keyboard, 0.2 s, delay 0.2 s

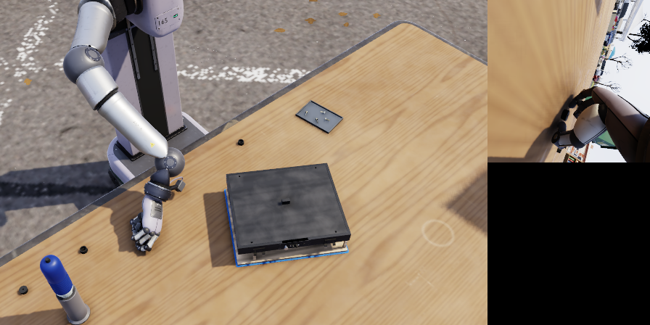R -246 1025 623, -71 67 -22, 33 4 -94, 19, tips 14 17 91, 14 61 92, 6 36 62, -8 34 55. Base. Camera 1788, 1 77 64, 100 -1 0

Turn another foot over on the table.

> x3 thumb 0 4 -1 index 0 -4 0
